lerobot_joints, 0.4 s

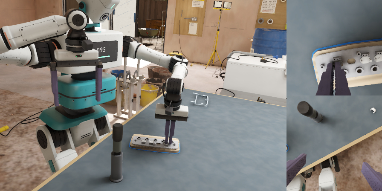R joints 109 62 -79 124 -66 107 -92, 331 -251 264, 0 0 -100, -36 -93 0, 128. L joints 79 20 -88 82 -99 95 7, 480 100 37, -8 12 -99, -82 -57 0, 5. Torso joints 305. Base. Camera 1008 -716 566, -61 72 -33, 75 66 6
{"right_j1.pos": 109.5, "right_j2.pos": 61.9, "right_j3.pos": -79.4, "right_j4.pos": 124.5, "right_j5.pos": -65.9, "right_j6.pos": 107.0, "right_j7.pos": -92.1, "right_grip.pos": 100, "left_j1.pos": 78.8, "left_j2.pos": 19.5, "left_j3.pos": -87.7, "left_j4.pos": 81.9, "left_j5.pos": -99.4, "left_j6.pos": 95.1, "left_j7.pos": 7.2, "left_grip.pos": 4, "t1.pos": 304.6, "forward.pos": 0.0, "left.pos": 0.0, "turn_left.pos": 0.0}

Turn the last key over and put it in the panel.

{"right_j1.pos": 109.2, "right_j2.pos": 62.3, "right_j3.pos": -79.6, "right_j4.pos": 124.5, "right_j5.pos": -66.3, "right_j6.pos": 106.8, "right_j7.pos": -92.1, "right_grip.pos": 69, "left_j1.pos": 79.1, "left_j2.pos": 19.5, "left_j3.pos": -87.6, "left_j4.pos": 82.0, "left_j5.pos": -99.2, "left_j6.pos": 95.4, "left_j7.pos": 7.2, "left_grip.pos": 12, "t1.pos": 304.6, "forward.pos": 0.0, "left.pos": 0.0, "turn_left.pos": 0.0}
